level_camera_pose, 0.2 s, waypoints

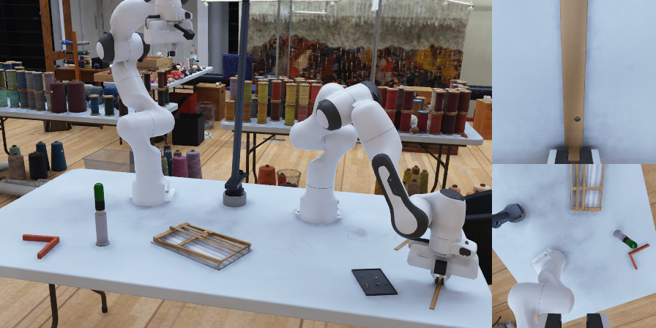R -260 161 1783, 0 100 1, -60 0 -80, 20. L 607 792 1382, 1 100 0, 89 -1 -46, 7. Camera 808, 1 30 95, 100 -2 0
R435540696500600501440500420020 L652698595501600500589499454007

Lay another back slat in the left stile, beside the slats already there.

R434534698500600500439500421020 L651692595501600500589499454000
